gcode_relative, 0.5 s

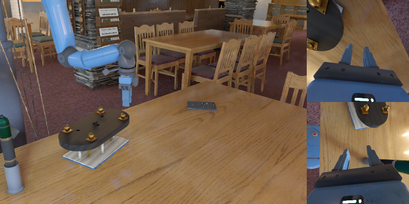R 455 -136 137, 24 61 -76, 90 15 41, 52. L 444 340 118, 1 -1 -100, -64 77 -1, 34. Base. Camera 1306 -345 573, -66 65 -38, 69 72 3

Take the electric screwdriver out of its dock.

T1 G91 G1 X18.4 Y-54.9 Z-7.4 A16.2 B13.0 C-19.0 S56.0
